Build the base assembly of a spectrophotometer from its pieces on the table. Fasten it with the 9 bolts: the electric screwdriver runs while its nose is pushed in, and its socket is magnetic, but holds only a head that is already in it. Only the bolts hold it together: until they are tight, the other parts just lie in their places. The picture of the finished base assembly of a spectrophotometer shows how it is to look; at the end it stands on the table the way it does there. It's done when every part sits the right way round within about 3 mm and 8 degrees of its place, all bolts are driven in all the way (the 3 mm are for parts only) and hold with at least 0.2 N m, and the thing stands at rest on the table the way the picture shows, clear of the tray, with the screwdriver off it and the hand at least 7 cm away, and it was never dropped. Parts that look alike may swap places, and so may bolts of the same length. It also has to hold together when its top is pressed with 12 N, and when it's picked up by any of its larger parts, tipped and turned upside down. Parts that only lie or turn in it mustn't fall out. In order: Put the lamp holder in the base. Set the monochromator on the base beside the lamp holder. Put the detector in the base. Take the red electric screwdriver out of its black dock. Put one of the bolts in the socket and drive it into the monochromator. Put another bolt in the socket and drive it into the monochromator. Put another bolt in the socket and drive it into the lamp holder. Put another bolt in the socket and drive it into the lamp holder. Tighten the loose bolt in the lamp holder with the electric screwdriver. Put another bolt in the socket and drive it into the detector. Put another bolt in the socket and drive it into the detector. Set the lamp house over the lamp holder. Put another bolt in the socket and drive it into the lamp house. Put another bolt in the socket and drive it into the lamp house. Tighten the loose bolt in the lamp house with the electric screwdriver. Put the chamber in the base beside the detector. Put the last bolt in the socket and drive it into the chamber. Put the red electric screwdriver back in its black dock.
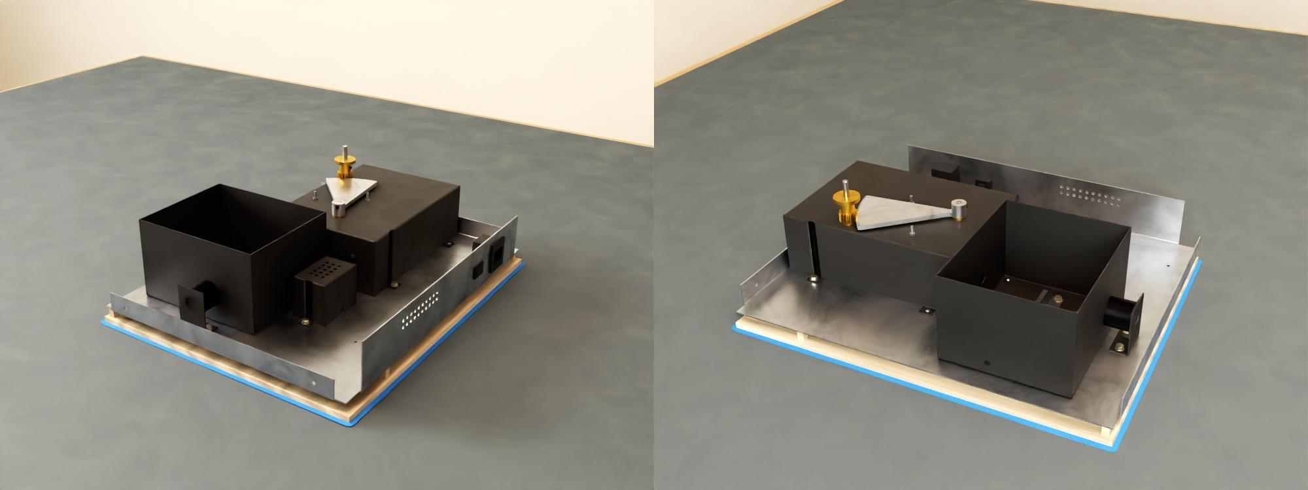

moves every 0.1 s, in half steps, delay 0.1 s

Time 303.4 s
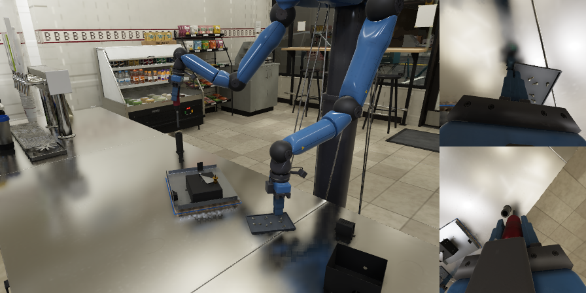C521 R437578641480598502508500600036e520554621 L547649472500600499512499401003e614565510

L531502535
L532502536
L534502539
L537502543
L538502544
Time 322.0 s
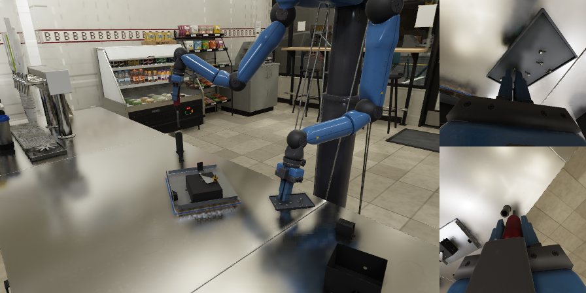C521 R437578642479598502508500600036e520554621 L555648492479597484559499419010e641570525

L502504499
L502504499500500500490
hold
hold
hold
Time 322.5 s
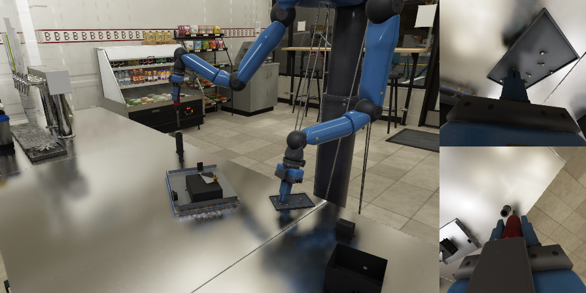C521 R437578642479598502508500600036e520554621 L555648492479597484559500419002e640570525

hold
hold
hold
hold
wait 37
R498496491500498503500 L502502499
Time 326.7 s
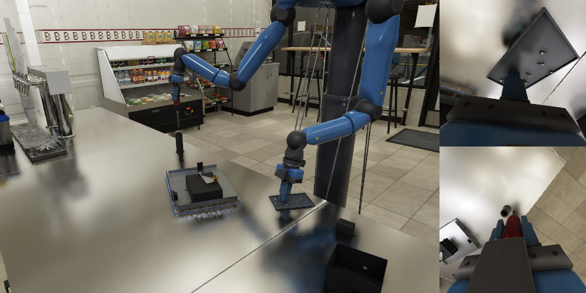C521 R437578642479598502508500600036e520554621 L555648492479597484559499419002e640570525

R491494472498492507500 L502498499
R487492445496486511500 L502490499
R484494418492480516500 L502482499
R486498398489474516500 L502478499503500500500
R492500392488472514500 L498478501504494502500
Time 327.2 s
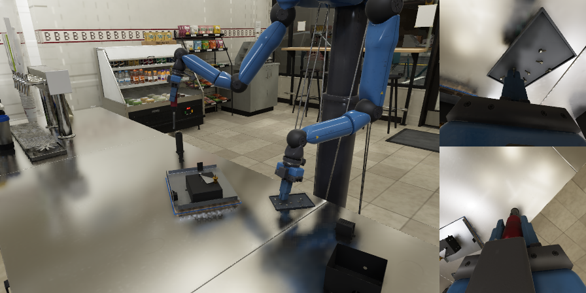C521 R434578627470595494495505600036e523556615 L555645491479597484559499419002e641570525

R498504390487472512500 L496484501506486501500
R505506389487470510500 L491492502511474502500
R512508389486470508500 L488496501515466504500
R521508390485472506500 L487498502515464504500
R527508393485472504500 L487498502515464504500
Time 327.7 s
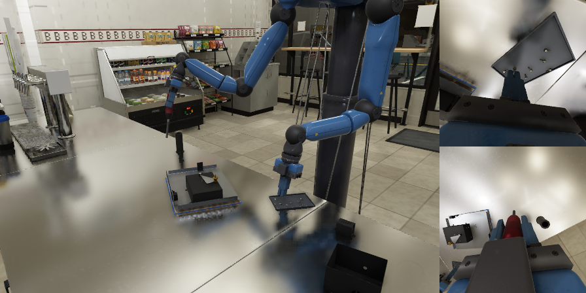C521 R434580600466591476470514594036e527559609 L553642492480597489573507432002e639570524

R534508395484472502500 L487498502515464504500
R540510396484472502500 L488498501515462504500
R545512399484472499500 L488498501517462502500
R549512401485472496500 L486498501516464501500
R554512405485474494500 L486498501516464501500
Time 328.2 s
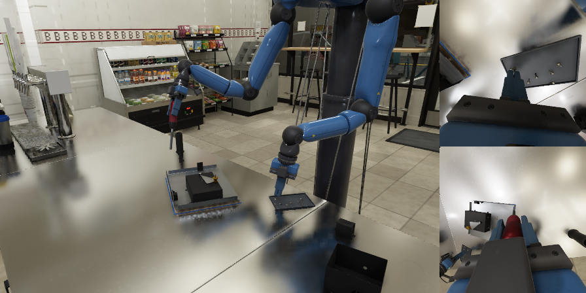C521 R443583570474585455446526580036e533562603 L549642492480598496592517464002e635570523

R562514409485474494500 L487498502516462501500
R570514413485474494500 L487496502516462501500
R575516417486474491500 L488498501514464499500
R579516422488474487500 L488498501514464499500
R582518426489474486500 L486498501514462499500
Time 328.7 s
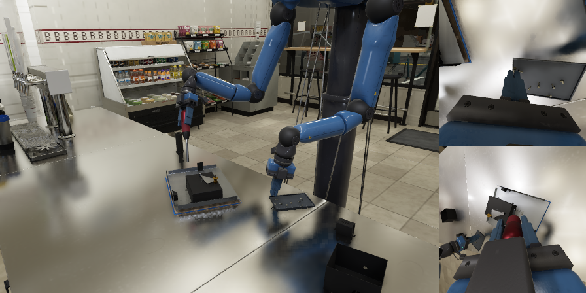C521 R461588545492579439430539560036e540565599 L545642493480598503598520501002e630570521

R586520431489474486500 L487498502516462498500
R589520436490474483500 L487498502516464498500
R593522444491476482500 L487498502516464498500
R596524451493478480500 L487498502516464498500
R599526459496478478500 L487496502515464496500
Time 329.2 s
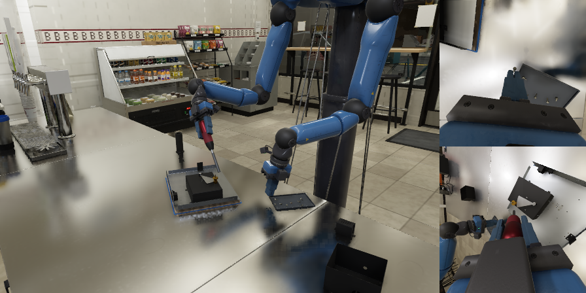C521 R485594526519573434425554538036e546566596 L541642493479597510591515539002e625569518

R595530467499480478500 L488496501516464495500
R574534472501486484500 L488498501516464495500
R552534479502492489500 L486498501515466496500
R532528486 L488498501512472496500
R516518491 L494498502508482497500
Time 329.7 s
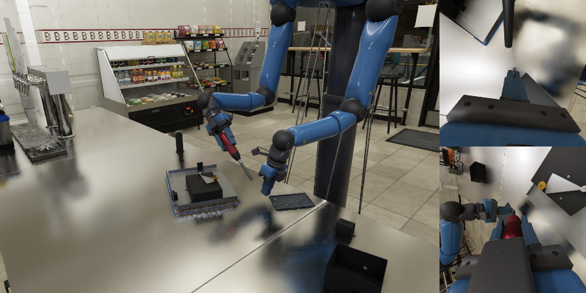C521 R507603516540567438430566526036e551567595 L537641493478596518573504569002e621568516

R505506496 L497498502504492499500
hold
hold
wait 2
L502500499
hold
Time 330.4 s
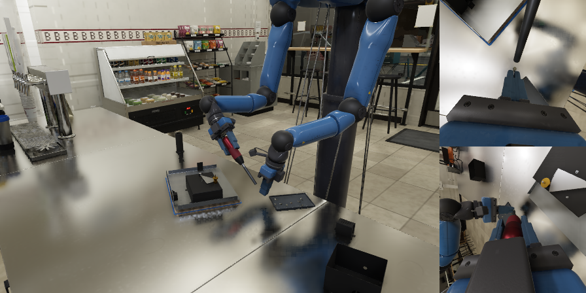C521 R509606515541567438430567526036e552568595 L536641494478596520566500575002e620567515

hold
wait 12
R503498500
R506502498
R506506495
R510510493
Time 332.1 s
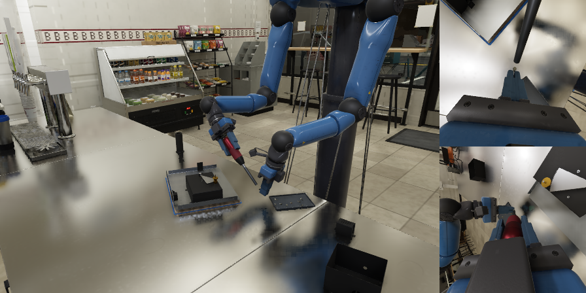C521 R510607514541567438430567526036e552568595 L536641494478596520566500575002e620567515

R510512493
R508510494
R508506497 L500496500
R506502498
R503500498
